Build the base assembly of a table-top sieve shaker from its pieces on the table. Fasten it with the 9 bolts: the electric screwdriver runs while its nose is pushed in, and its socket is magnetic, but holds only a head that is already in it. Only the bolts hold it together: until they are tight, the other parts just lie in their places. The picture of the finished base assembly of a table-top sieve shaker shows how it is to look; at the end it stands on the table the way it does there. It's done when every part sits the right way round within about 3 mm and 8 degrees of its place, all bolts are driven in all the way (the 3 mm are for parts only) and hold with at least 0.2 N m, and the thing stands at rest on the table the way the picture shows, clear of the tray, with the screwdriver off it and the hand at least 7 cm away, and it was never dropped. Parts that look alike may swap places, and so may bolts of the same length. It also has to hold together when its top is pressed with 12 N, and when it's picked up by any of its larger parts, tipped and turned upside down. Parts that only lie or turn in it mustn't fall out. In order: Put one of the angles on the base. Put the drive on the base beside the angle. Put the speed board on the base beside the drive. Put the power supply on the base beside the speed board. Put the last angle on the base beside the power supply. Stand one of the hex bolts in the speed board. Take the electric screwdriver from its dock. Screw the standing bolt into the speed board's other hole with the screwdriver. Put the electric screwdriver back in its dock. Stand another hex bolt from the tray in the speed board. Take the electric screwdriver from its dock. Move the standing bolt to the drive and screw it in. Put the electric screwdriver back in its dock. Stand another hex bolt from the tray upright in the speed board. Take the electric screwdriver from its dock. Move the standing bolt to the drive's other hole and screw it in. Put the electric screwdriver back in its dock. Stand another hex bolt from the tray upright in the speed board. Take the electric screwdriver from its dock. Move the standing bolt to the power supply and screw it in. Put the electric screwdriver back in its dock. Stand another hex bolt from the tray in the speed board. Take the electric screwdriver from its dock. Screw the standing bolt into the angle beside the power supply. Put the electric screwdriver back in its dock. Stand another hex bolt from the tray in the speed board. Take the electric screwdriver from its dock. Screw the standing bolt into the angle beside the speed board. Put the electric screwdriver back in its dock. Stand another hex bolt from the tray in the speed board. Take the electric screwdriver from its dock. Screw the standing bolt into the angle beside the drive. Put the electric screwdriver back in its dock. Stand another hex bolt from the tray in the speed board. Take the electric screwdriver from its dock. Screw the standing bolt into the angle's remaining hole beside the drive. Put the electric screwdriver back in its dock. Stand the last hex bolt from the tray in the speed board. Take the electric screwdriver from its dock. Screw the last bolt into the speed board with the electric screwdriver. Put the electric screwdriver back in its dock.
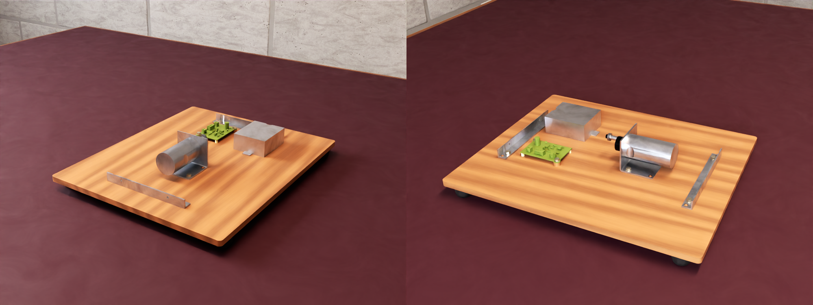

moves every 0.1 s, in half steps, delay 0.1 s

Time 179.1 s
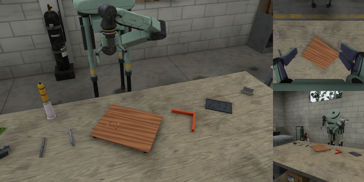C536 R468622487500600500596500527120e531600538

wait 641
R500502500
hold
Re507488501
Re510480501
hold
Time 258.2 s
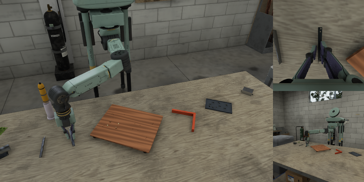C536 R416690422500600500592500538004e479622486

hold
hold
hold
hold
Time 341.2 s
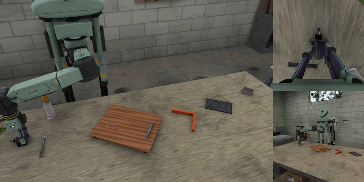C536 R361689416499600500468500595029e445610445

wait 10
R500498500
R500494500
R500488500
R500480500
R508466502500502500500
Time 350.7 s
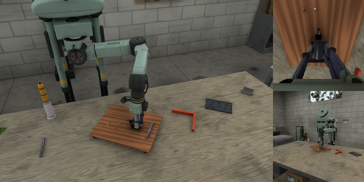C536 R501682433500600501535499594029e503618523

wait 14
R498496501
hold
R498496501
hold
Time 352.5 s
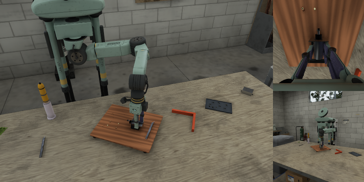C536 R501682433500600501535500594029e503618523

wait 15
R500502500
R501504502
R501504502
R500502500
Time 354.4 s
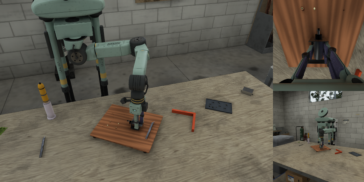C536 R501683433500600501535500594029e503619524

R500502500
hold
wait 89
R500502500500500500526
R500504500
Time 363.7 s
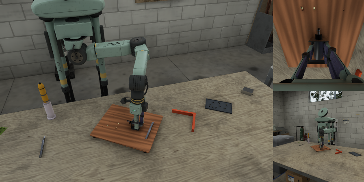C536 R501683433500600501535500594030e503619523

hold
hold
hold
hold
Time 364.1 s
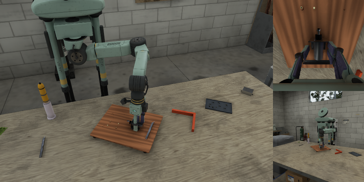C536 R501684433500600501535500594055e503619523

hold
R499496498
R499490498
R500480500
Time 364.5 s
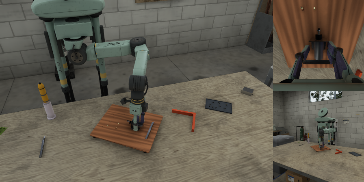C536 R500682433500600501535500594055e503618523

R500468500
R497460499
R495454498
R483460498
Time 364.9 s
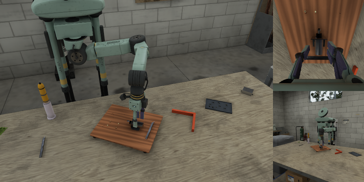C536 R500674433500600500535500594055e502614523

R466468496500498500495
R441478497
R418488498500498500500
R404498497500496500500
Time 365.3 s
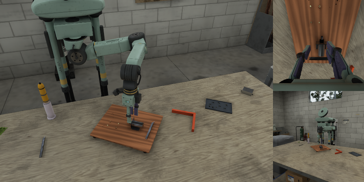C536 R485669433500600500533500594050e501611522

R399502495
R397502496501496502500
R398500498501496502500
R398502498501496502500
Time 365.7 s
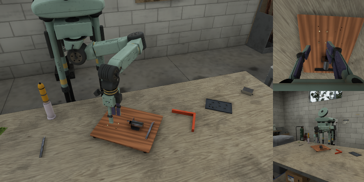C536 R463669433501600501530499595050e500608516

R395504497
R392504497500496500500
R392502499
R393500501499496503500
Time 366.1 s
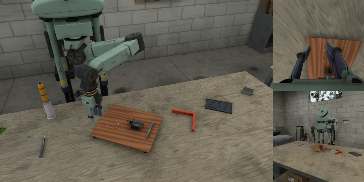C536 R442670433501600501528499596050e497605504

R394500500
R395502497501496502500
R399502495
R400502497500496500500
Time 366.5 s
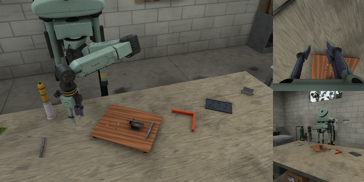C536 R417670432500600501525499597050e490602488

R399502500
R394500503499498503500
R394500503499496503500
R397500501
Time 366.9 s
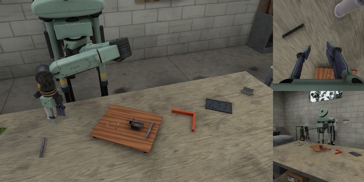C536 R397671433500600501522499597050e478599472

R396502499500496500500e432518421
R393504498e430534420
R398506498498496501500
R394504500498496501500
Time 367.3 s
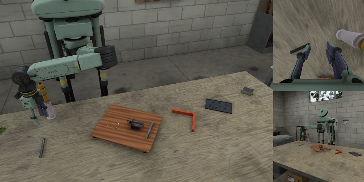C536 R371672433501600501519499598050e461603455

R397502501498496501500
R399504500
R397506501499498503500
R395508502499496503500
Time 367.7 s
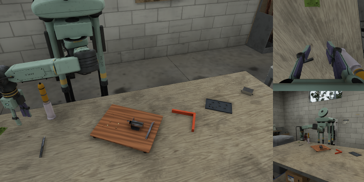C536 R352672434501600501517499599050e440602446

R399512500
R411518497500498500500
R426522496500498500500
R450524496
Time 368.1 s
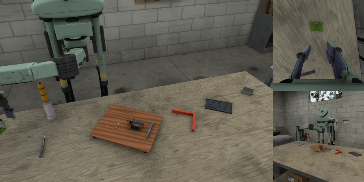C536 R332676434501600501515499599050e421605441

R471522498
R487514498
hold
hold
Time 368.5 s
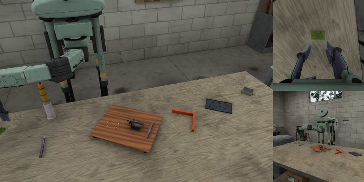C536 R328679434501600501515499599050e417607440

hold
hold
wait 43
R494506501
R489512501
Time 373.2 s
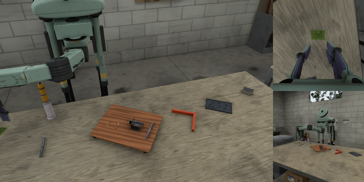C536 R328680434500600501515499599050e417607440

R480520502
R474526503498500501500
R471532502
R472534500
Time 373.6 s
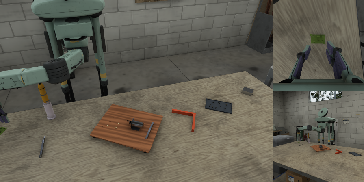C536 R323684434500600500515500599050e412610439

R480530502
R488524502
R494518501
R497510502
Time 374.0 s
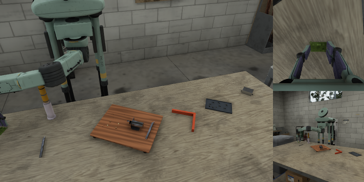C536 R319691435500600500515500599050e408613438

R499504503
hold
hold
R500500500500500500488
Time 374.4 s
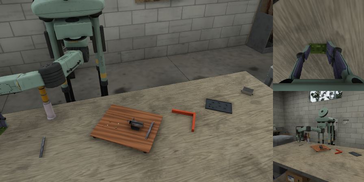C536 R319691435500600500515500599050e408614438

hold
hold
hold
R500502500500500500497
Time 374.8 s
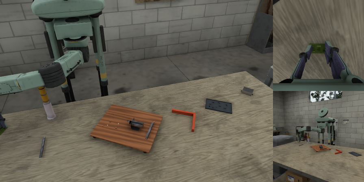C536 R319691435500600500515500599039e408613438

hold
hold
R500502500500500500496
R500502500500500500508
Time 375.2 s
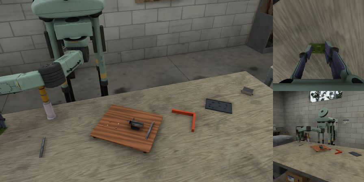C536 R319691435500600499515501599039e408613438

hold
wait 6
R500500500
R500496500
R499490498
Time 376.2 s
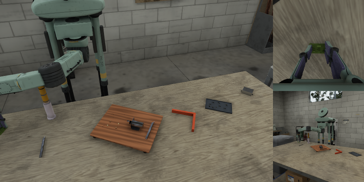C536 R319691435500600499515501599039e408613438

R499482498
R503472498500498500500
R506460499500494500500
R513450499502490499500
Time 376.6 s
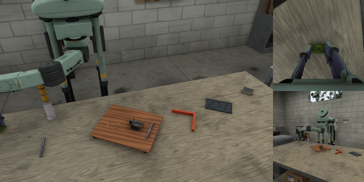C536 R320686435500600499514501599039e409610439

R521442500502486499500
R538448502500480500500
R558460504500476500500
R581474505500474500500
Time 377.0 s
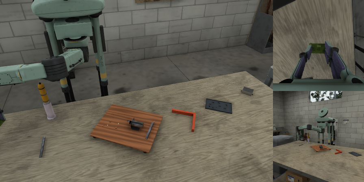C536 R326675435500600499501501600039e418603441

R596488503502474499500
R599498504502476499500
R600500506502476499500
R600500506502474499500e595506529
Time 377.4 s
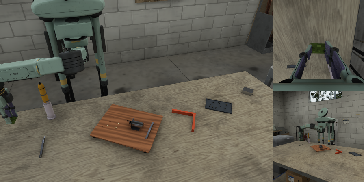C536 R349672436500600499480500598039e438599446

R596500503502474499500e594530527
R595502501502474499500
R599502501501474497500
R602498502499476498500
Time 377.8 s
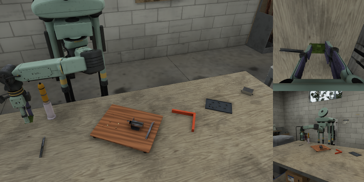C536 R368672436500600500463500593039e459602454

R602498502500476500500
R607500502502474499500
R604502501502474499500
R601500500502474499500e567508574
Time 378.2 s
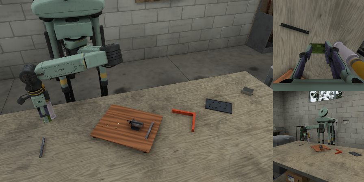C536 R391672436500600500446500584039e477602470

R599498501502474499500
R596500503501476497500
R594502504499476498500
R595500506500476500500
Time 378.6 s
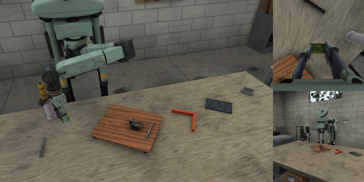C536 R412672436500600500431500572039e489604487

R597498505500474500500
R601498505501474497500
R608500503501476497500
R606500504500476500500
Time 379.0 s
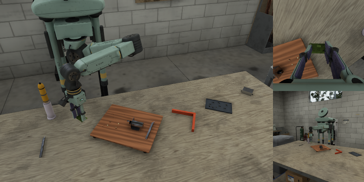C536 R437672437500600500417500556039e497605504

R604502505500474500500
R597506505500476500500
R593510502501478497500
R577514502501484497500
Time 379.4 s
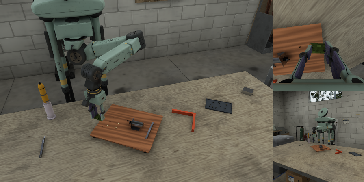C536 R456673437499600500409499542039e500607518

R557516502499488498500
R536516503
R519514501500498500500
R507508501
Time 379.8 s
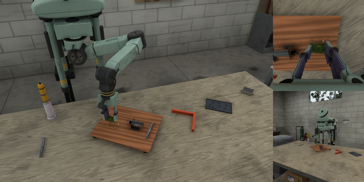C536 R467676438500600500406500535039e501609522

R503504501
hold
hold
hold
